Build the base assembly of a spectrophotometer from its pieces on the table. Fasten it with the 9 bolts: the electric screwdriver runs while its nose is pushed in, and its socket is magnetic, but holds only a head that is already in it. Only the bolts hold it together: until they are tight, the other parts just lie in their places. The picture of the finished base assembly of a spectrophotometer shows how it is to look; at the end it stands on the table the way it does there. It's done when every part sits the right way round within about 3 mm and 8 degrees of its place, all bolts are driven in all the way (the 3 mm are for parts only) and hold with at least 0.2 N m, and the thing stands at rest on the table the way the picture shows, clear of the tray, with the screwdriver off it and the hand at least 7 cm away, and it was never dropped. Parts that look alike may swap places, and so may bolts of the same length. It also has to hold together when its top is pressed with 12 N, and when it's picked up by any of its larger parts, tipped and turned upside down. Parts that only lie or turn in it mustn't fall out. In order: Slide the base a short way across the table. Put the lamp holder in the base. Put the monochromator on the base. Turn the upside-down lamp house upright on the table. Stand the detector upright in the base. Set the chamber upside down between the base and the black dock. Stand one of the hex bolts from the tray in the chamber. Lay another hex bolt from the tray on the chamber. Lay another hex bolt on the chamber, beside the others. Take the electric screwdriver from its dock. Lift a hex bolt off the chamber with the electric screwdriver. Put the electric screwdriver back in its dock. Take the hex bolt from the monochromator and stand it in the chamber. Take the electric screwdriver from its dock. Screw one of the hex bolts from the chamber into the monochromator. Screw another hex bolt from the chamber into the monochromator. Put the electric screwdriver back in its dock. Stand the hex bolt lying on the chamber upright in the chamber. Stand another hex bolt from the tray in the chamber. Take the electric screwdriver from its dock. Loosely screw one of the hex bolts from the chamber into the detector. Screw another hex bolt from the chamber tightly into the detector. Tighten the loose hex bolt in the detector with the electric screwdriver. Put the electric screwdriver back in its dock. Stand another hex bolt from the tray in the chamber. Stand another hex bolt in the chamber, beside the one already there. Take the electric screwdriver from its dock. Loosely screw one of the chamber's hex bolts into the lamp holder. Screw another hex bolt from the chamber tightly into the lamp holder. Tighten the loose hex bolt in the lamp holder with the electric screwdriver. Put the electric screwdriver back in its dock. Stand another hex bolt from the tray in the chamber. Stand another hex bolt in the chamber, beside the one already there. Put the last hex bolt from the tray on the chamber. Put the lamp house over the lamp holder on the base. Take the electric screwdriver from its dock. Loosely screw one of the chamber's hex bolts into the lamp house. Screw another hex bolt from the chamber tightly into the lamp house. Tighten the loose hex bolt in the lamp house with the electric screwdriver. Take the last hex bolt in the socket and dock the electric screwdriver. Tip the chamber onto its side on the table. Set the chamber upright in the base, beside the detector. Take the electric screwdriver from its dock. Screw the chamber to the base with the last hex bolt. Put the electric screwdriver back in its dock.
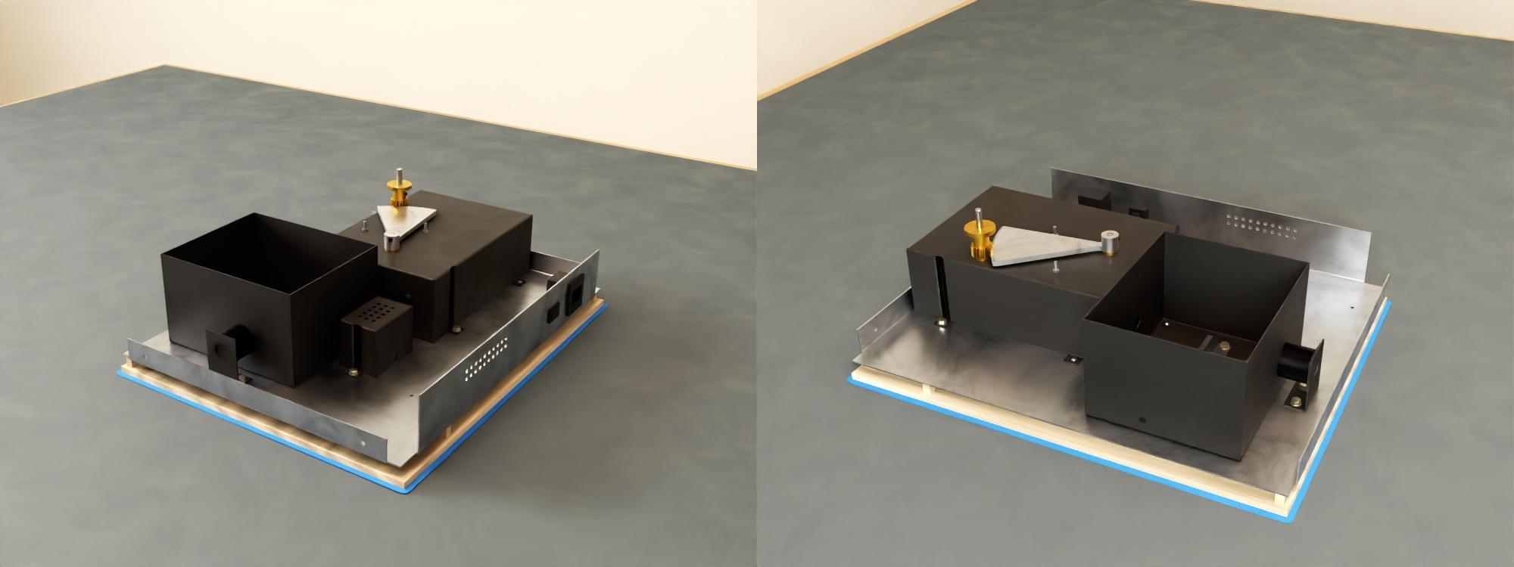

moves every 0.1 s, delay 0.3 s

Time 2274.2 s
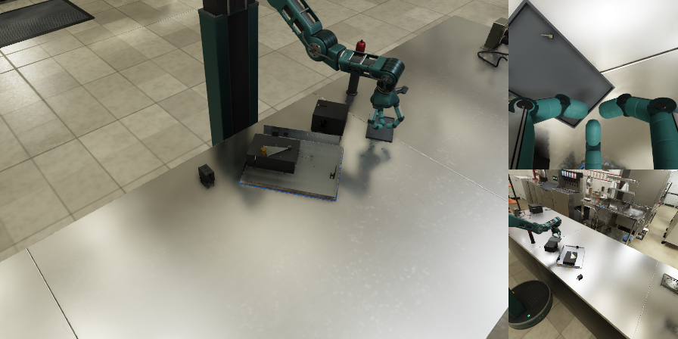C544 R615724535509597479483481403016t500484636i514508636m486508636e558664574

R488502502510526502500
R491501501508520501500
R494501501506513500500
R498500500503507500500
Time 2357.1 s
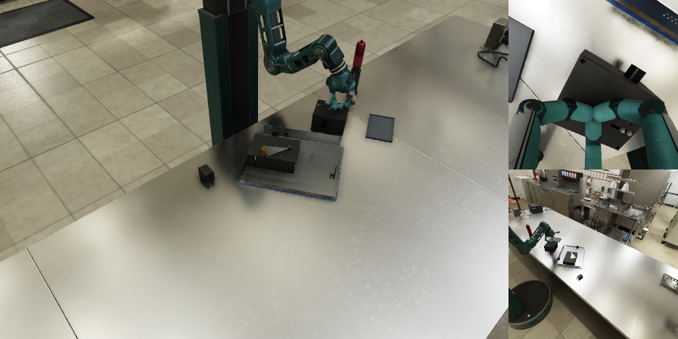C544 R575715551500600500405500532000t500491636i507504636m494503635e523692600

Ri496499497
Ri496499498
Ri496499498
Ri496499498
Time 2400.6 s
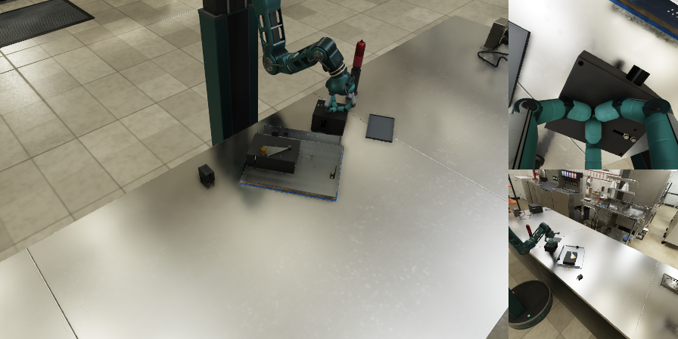C544 R575717551500600500406500535002t500490634i508505633m492505633e522693601

hold
Ri489494492
hold
hold
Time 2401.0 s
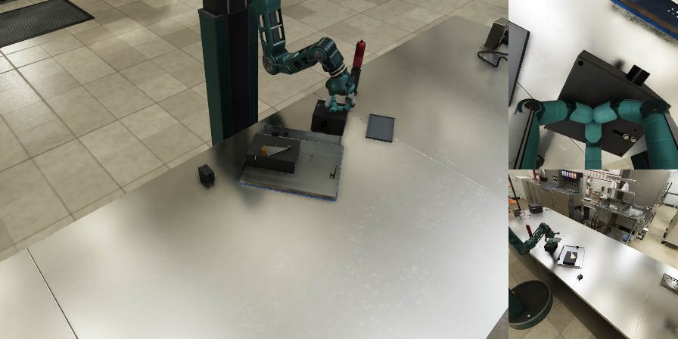C544 R575717551500600500406500535001t500491634i508504634m492505634e522693601

hold
hold
hold
hold
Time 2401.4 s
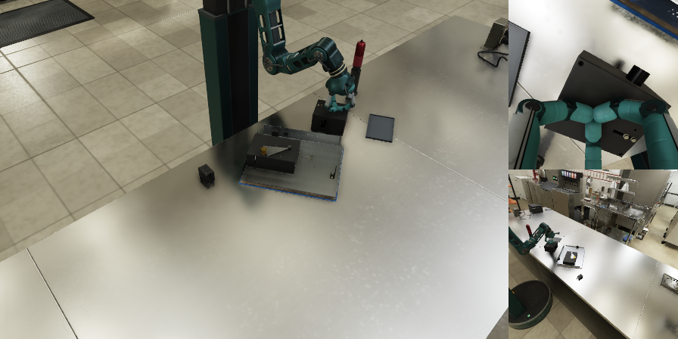C544 R575717551500600500406500535001t500491634i507504635m492505634e522693601

R497496502499500498500
R494492505499499496500
R489493508497499492500
R483497511496499487500i489494491
R482500512496499486500
R485502511497499489500
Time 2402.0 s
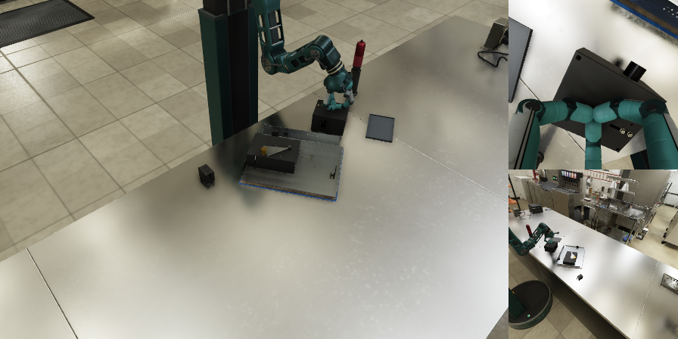C544 R573714553506600498406507534001t500491634i507504635m492505634e519694605

R491502506498499494500
hold
R500501500
R500501500500500500500
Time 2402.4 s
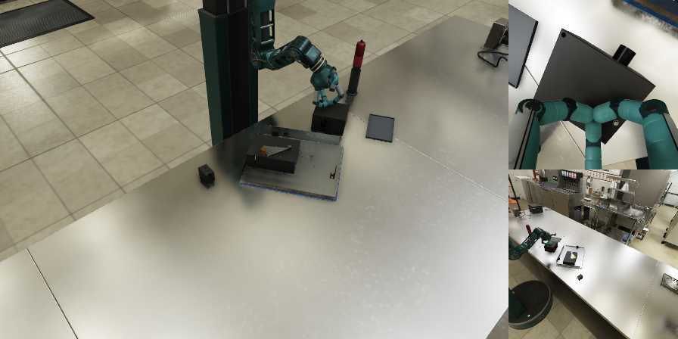C544 R567715558522597493408524531001t500491634i507504635m492505634e509695617

hold
hold
hold
R500502500
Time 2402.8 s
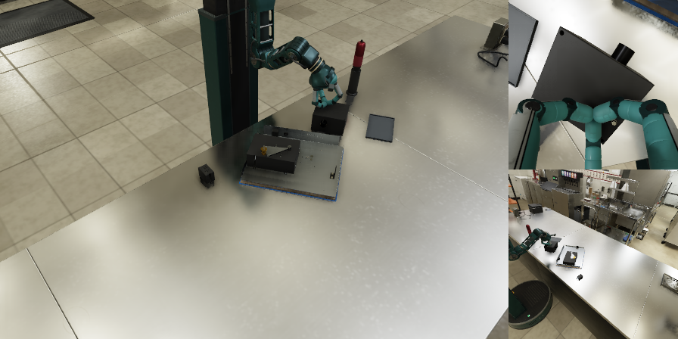C544 R567715557523597492408524531001t500491634i507504635m492505634e509695617

R500504500
R500505500
R500504500t500506496
R500502500
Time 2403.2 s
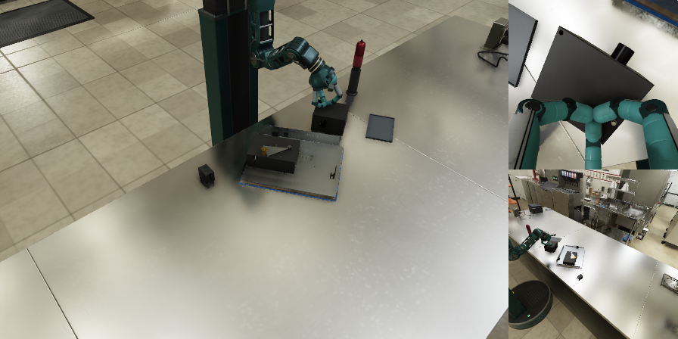C544 R567716557523597492408524531001t500491634i507504635m492505634e509695617

hold
hold
hold
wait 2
Rt500505497i491495493m509495493
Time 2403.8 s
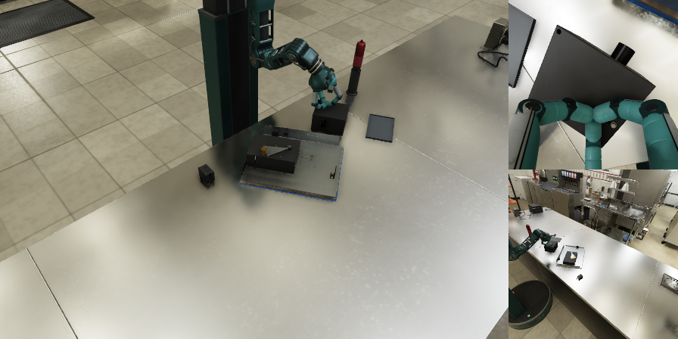C544 R567716557523597492408524531001t500491634i507504635m492505634e508695618

Rt500502499i496498498m504498498
Rt500499500i501500500m499500500
hold
Rt500498500i502501500m498501500
Rt500498499i503502500m497502500
Rt500497500i504502501m496502501
Rm496502501
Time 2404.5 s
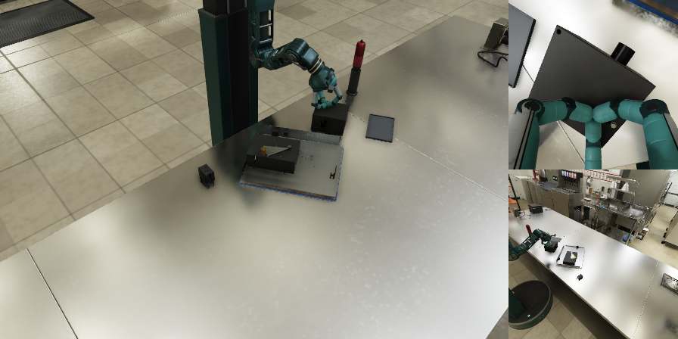C544 R567716557523597492408524531002t500490635i508504634m492505634e508695618

Ri504502502m496502502
hold
Rm497502502
Ri503502502
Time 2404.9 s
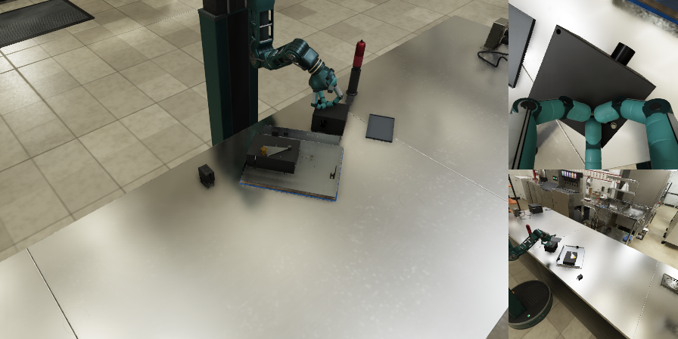C544 R567716557523597492408524531007t500487635i510506633m490506633e508695618

Rm497502502
R500498500
R499493500i503502503m497501503
R497485501i501501502m499500502
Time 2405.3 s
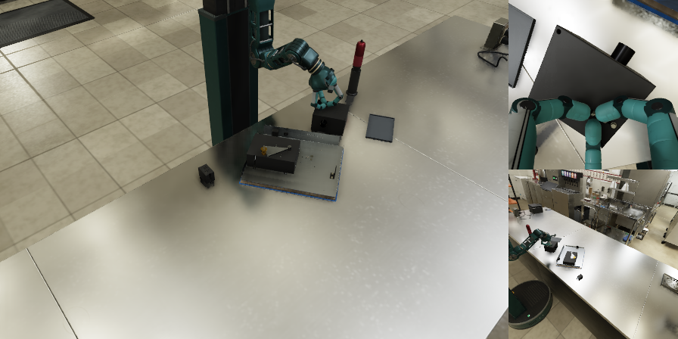C544 R567716557523597492408524531009t500487635i511506634m489507634e508695618

R494479502t500499501m501499501
R495484502
Rt500498501
hold
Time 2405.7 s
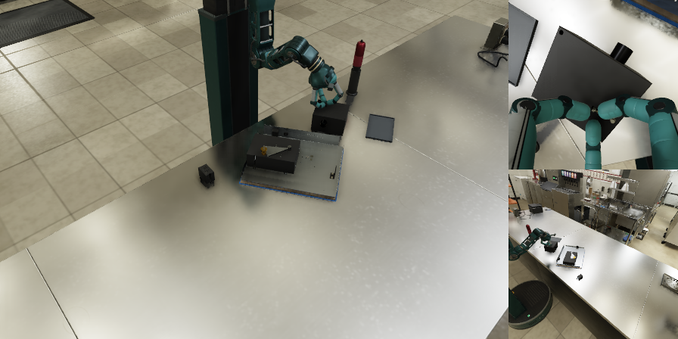C544 R566712558523597492408524531013t500487635i513508636m486508636e509695616

hold
Rm499500500
hold
hold
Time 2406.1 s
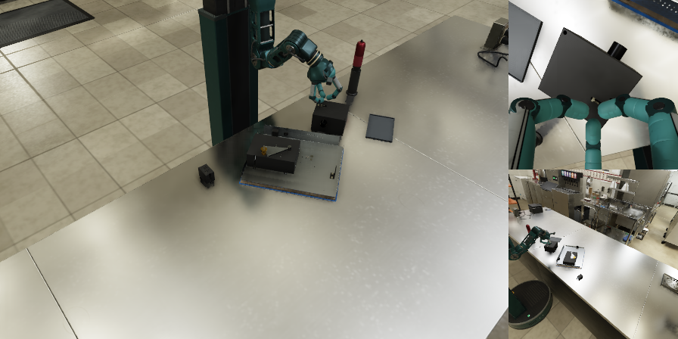C544 R565709558523597492408524531014t500485636i513508637m487508636e510695615

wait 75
R500502499
R502506499
R503510499
R503511499
R502510499
R502507500
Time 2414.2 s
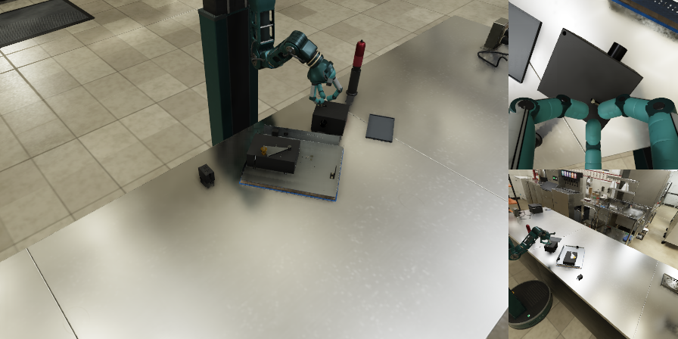C544 R566711558523597492408524531014t500485636i513508637m487508636e509695616

R501504500
hold
R500501500
hold
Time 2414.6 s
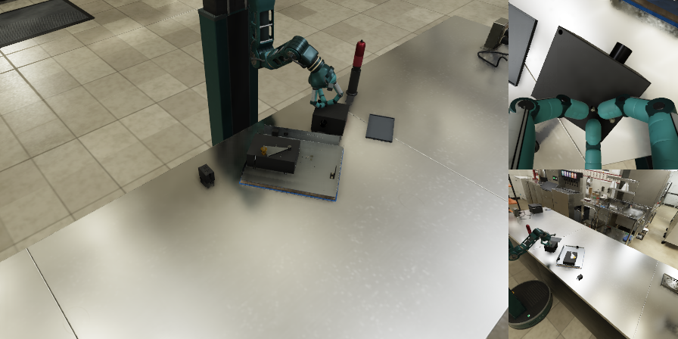C544 R567715558522597492408524531014t500485636i513508637m487508636e509695617

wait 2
R501501500
R501503500t500501500i498499500m501499500
R501503500i498499499m502499499
Rt500503498i496497497m504497497
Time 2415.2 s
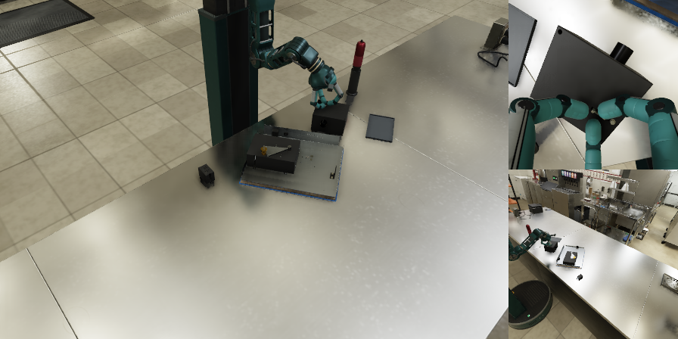C544 R567715558523597492408524531014t500485636i513508637m487508636e509695617

Rt500505498i494496496m507496496
Rt500505497
R500500499i496498498
R499500499t500498502i503502503m497502503
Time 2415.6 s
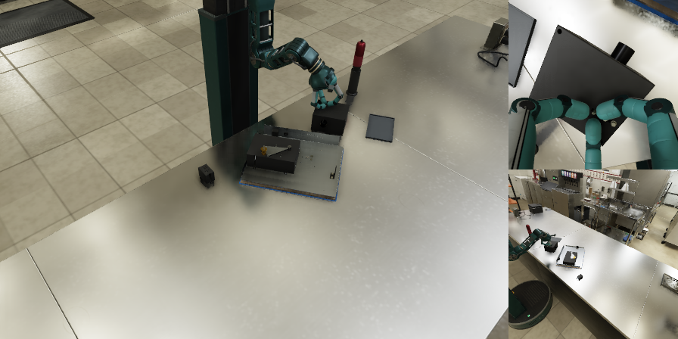C544 R567716558522597492408524531008t500487635i510506635m489506635e508695618

R499500499t500497503
hold
R500500499
Rm498501501
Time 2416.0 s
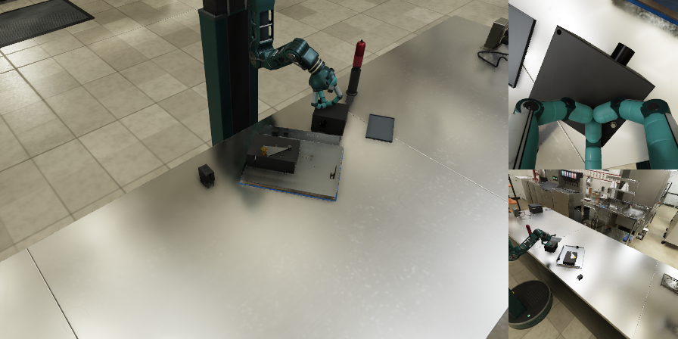C544 R567716557523597492408524531004t500489634i509505635m492505634e508695618

Rm498501501
Ri502501501
Ri502501502m498501502
hold
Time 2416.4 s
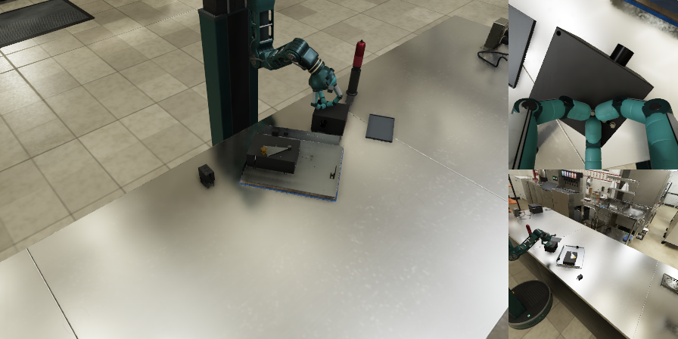C544 R567716557523597492408524531008t500487636i511506636m489506636e509695617

hold
Rt500497500i505503501m495503501
R500501501i505503501
R500500502i506503501m495503501
R500496502m496502502
R499490501
R496482501i499500500m501500500
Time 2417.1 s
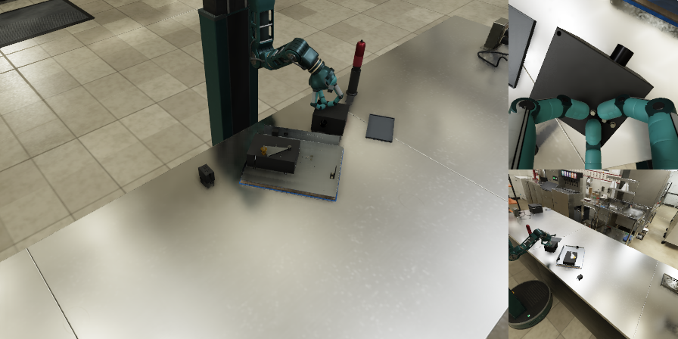C544 R567716557523597492408524531015t500485636i514508636m486508636e509695617

R495480501i498499500m502499499
R497488501
Rm502499499
hold
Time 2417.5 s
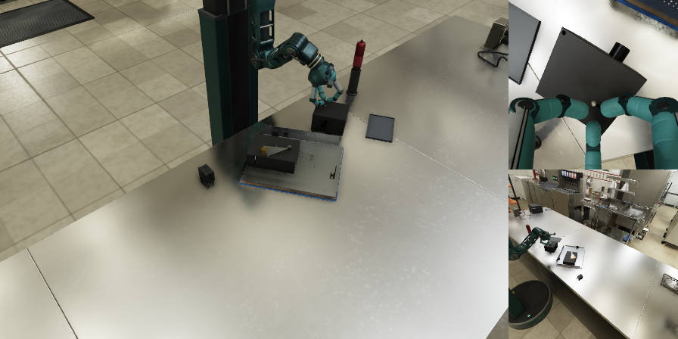C544 R565709558523597492408524531017t500484636i516509637m485509637e510695615

R500500500
Ri499500500
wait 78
R500497500
R500494500
R500490500
R500488500
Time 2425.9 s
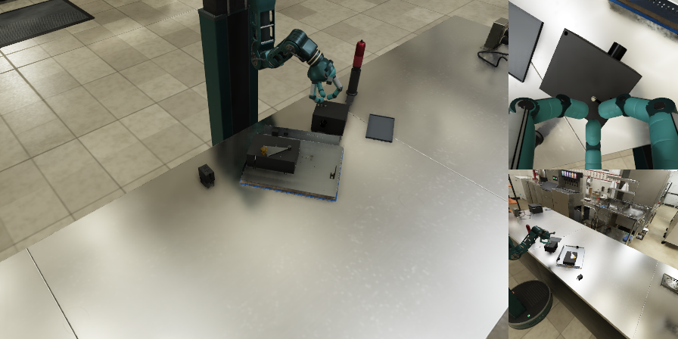C544 R565708558523597492408524531015t500484636i514508637m486508636e510695615

R500490500
hold
hold
hold
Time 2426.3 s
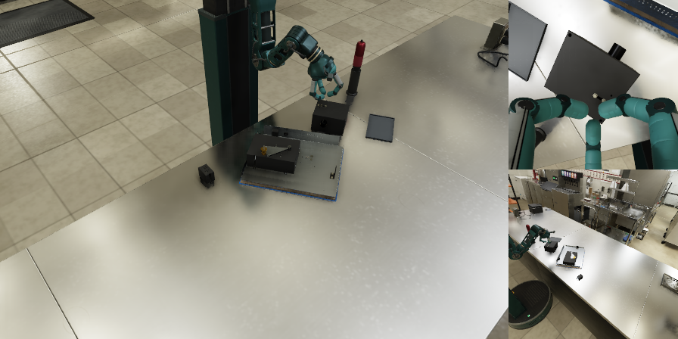C544 R565704558523597492408524531015t500484636i514508637m486508636e512695612

hold
Rt500499501
Rt500492507i507504506m493504507
Rt500473516i525514516m475514517
Rt500448517i544526517m455526517
Rt500444509i546527510m454527510
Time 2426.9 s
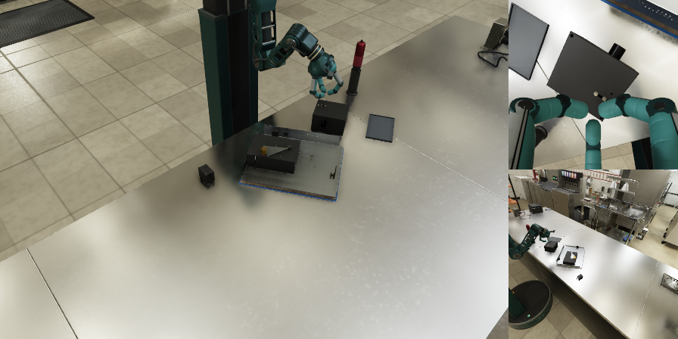C544 R565704558523597492408524531018t500483638i515509638m485508638e512695612

Rt500462501i537522500m463522500
Rt500479497i521512497
hold
hold
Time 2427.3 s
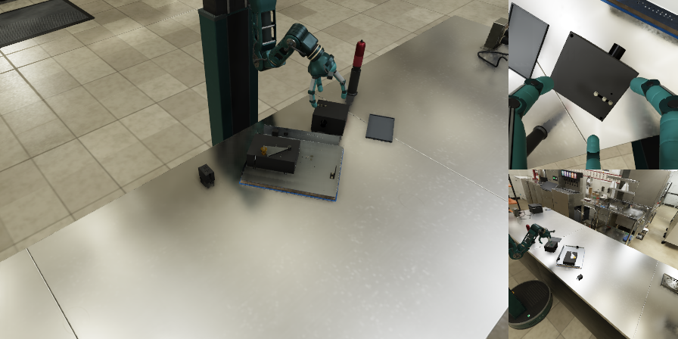C544 R565704558523597492408524531131t500424654i563537655m437537655e512695612

hold
hold
hold
hold
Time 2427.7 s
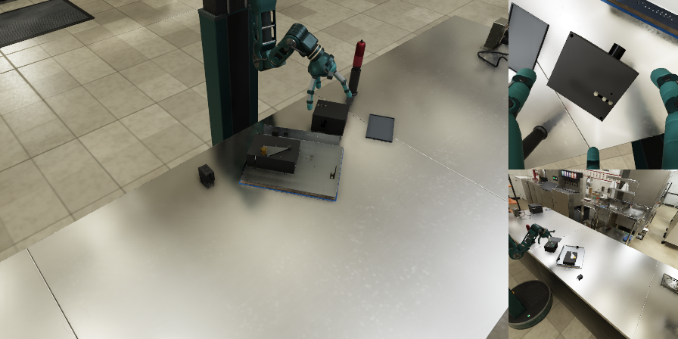C544 R565704558523597492408524531148t500416653i573542652m428542653e512695612

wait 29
Rt500502500i499499500m501500500
R495500495500501500500t500503501i497498501m502499501
R489500488501503501500t500509503i489494504m511494504
R480500480502505503500t500517504i478487505m522487505
R472500473503506504500t500525504i467481505m533481504
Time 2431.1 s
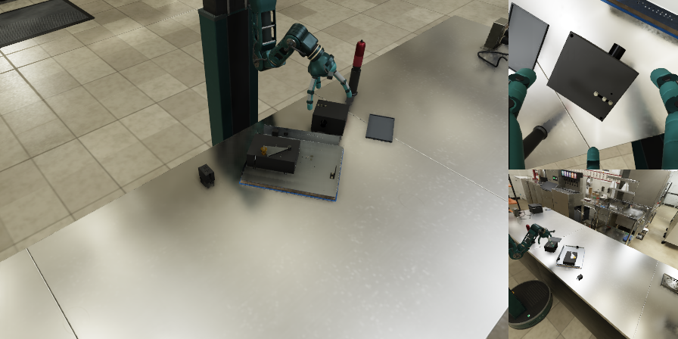C544 R564704557523597492408524532148t500417653i572542653m428541653e512695611

R466500468504508504500t500522502i470483502m530483501
R464500466504509505500t500521499i473485497m526485497
R463500465503508505500t500511497i487492496m513492496
R463501465503508504500t500501496i509505495m491505496
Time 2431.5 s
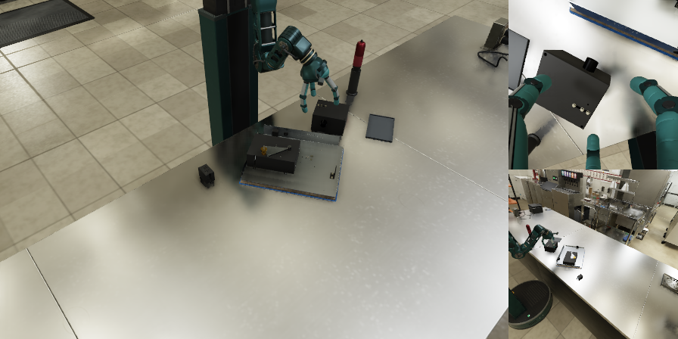C544 R553704547518598495411518541087t500441657i542524658m458524658e512694604

R462501465503508504500t500494496i517510496m483510497
R461500465502508504500t500502498i508504498m492504498
R462500466502508503500t500507499
R462500467502508503500t500501500i499499500m501499500
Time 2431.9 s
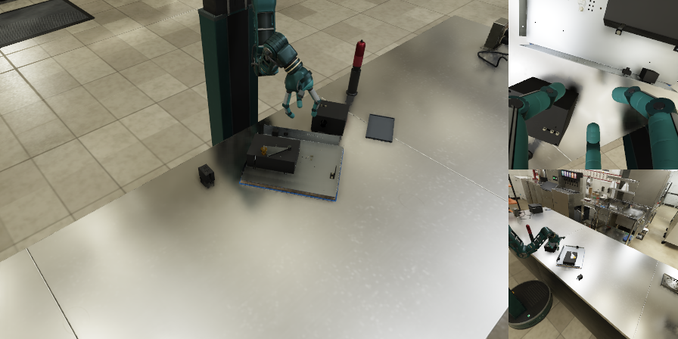C544 R536704532512599499415511552077t500449653i539522654m461522654e510692592

R462500467502508502500t500503500i496498500m504498500
R461500466501508502500t500505500i495497500m504498500
R460501467500507501500t500509500
R459502469500507501500t500505500i495497500m505497500
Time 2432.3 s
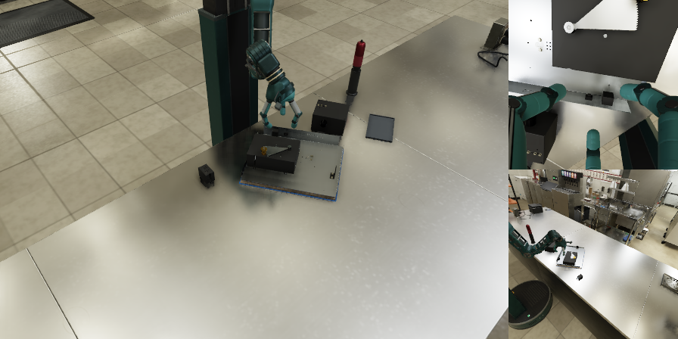C544 R519704518509600501422506562077t500452653i540523653m460523653e505687581

R458503470500507501500t500505500i496498500m504497500
R458503471499507501500t500506498i492496498m508496498
R458505472499507501500t500514496i483490494m516491495
R458508473499506502500t500501500i500500501m501500500
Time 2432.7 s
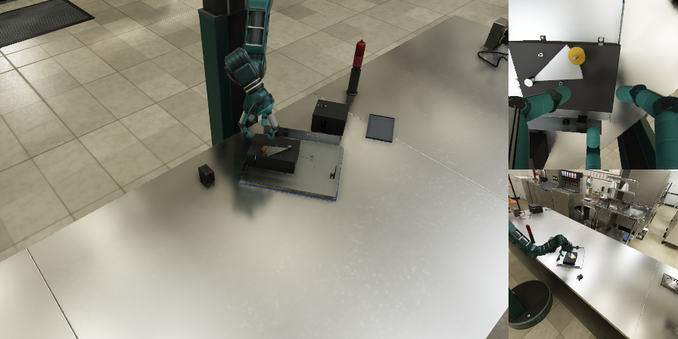C544 R501705505508600502429504570062t500460653i534520653m466520653e497681572

R457510474499505503500i505503502m496502502
R457512475499505503500t500493502
R458513477499505503500
R461513479499504503500
